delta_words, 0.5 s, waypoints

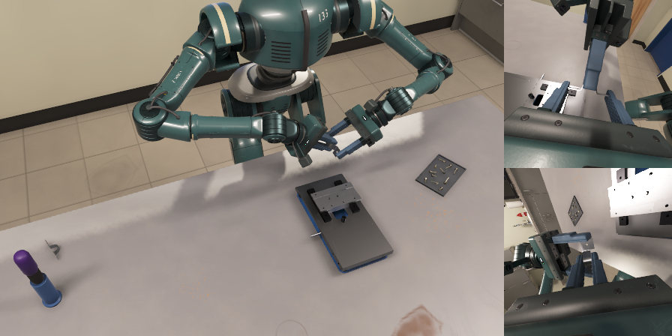R 210 897 880, 76 58 30, -54 82 -21, 14. L 225 908 887, -81 50 -31, -36 0 93, 66. Base. Camera 1091, 0 75 66, 100 0 0

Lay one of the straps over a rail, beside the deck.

R right 0 tipaway 0 close 14 L up 1 open 16 B500500500
